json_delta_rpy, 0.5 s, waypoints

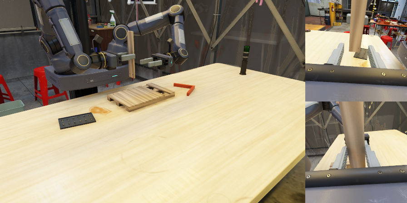R 443 -8 267, 0 100 0, 100 0 0, 38. L 442 86 219, 0 -100 0, -100 0 0, 53. Base. Camera 1278 -555 477, -71 58 -40, 63 78 0

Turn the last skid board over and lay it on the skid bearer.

{"right": {"position": {"x": -0.1, "y": 0.2, "z": 0.2}, "grip": 0.27}, "left": {"position": {"x": 0.7, "y": -72.6, "z": 9.2}, "rotation": {"roll": 0.3, "pitch": -0.2, "yaw": -0.5}}, "base": {"forward": 0.1, "left": -0.1, "turn_left": 0.0}}
